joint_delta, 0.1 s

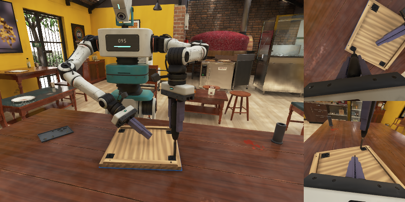R joints 62 6 -101 69 -101 9 -9, 510 206 61, 28 82 -51, 94 -34 -4, 2. L joints 81 40 -83 66 -99 88 -25, 585 321 150, 3 2 -100, -77 -64 -4, 30. Torso joints 392. Base. Camera 1166 294 440, -94 -11 -31, -11 99 1

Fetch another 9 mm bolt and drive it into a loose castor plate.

R483477529498247544743499 L503499502495507506495470 T499 B500500500
